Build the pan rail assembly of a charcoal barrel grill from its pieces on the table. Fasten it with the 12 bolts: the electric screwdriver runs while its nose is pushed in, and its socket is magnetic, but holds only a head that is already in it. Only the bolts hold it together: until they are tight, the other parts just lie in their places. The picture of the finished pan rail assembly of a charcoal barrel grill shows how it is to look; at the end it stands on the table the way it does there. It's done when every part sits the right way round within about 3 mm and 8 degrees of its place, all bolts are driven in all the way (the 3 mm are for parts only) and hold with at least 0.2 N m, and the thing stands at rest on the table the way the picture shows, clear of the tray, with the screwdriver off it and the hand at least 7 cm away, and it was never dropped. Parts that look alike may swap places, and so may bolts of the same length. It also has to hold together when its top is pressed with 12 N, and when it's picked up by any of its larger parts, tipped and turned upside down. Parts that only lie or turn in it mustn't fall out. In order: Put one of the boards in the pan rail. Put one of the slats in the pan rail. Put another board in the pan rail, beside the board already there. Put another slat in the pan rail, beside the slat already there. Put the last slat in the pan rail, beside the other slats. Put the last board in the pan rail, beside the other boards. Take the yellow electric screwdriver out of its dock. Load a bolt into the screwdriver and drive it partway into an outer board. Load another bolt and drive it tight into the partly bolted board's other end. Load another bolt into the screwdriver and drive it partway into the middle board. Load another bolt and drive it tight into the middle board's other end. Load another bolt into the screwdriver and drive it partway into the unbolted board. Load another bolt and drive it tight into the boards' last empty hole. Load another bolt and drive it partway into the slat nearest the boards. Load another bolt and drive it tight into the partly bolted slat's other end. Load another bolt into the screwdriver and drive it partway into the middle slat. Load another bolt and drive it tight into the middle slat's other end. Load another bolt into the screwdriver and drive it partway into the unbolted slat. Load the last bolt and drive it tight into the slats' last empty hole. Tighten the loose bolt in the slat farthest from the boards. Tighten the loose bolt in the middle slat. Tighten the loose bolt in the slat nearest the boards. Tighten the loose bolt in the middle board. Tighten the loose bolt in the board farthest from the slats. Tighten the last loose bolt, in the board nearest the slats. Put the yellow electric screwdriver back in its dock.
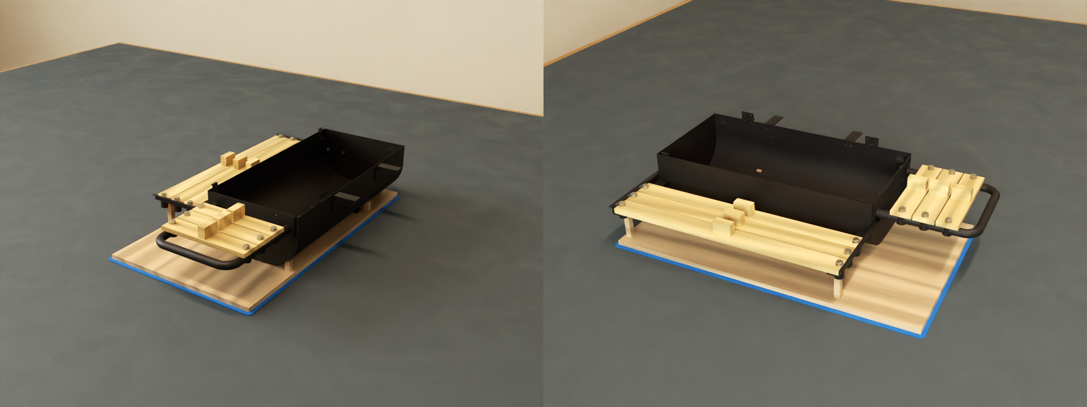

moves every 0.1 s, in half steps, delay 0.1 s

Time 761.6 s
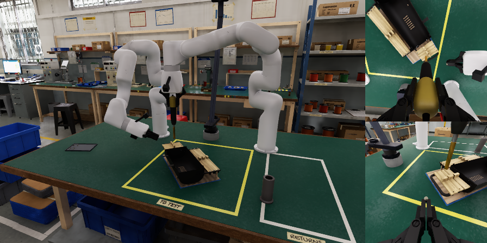C517 R460609536590542494494501400002e444491578 L481558523500600500407500537035e586492527

L430478548501558502500
L440480541500548500500
L452482532499536503500
L463488526500522500500
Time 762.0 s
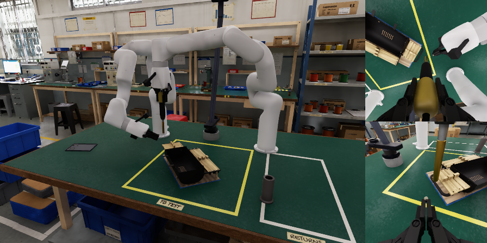C517 R460609536591542494494501400002e444491578 L467554534500600500430500572035e573499524

L476492515501510502500
L486496509
L494496506
hold
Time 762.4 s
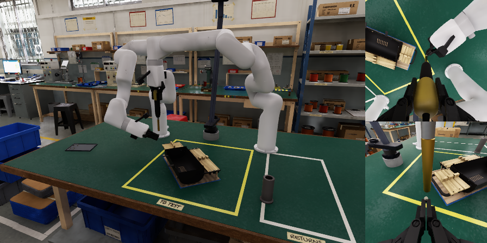C517 R460609536591542494494501400002e444491578 L464553536499600501434499575035e569501524

hold
hold
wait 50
L500504500
L501512497
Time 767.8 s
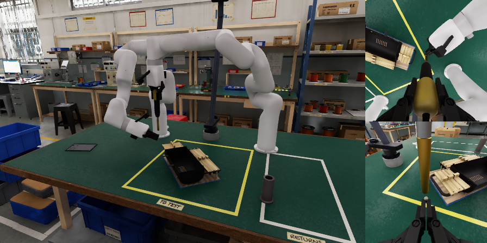C517 R460609536591542494494501400002e444491578 L463553536499600500433499575035e569501524

L501518497
L501518497
L502514499
L502510499
